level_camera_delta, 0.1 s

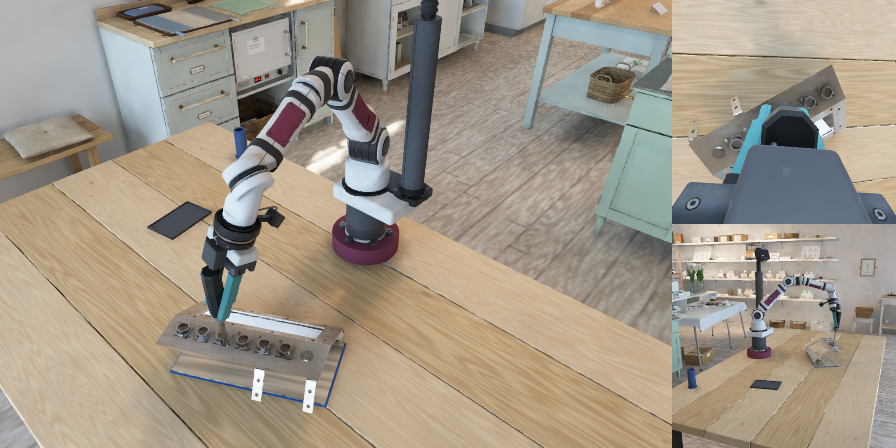R -195 616 621, -30 95 -6, -66 -16 73, 28. Camera 850, 0 59 81, 100 0 0

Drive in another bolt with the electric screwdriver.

R499500505496500499472
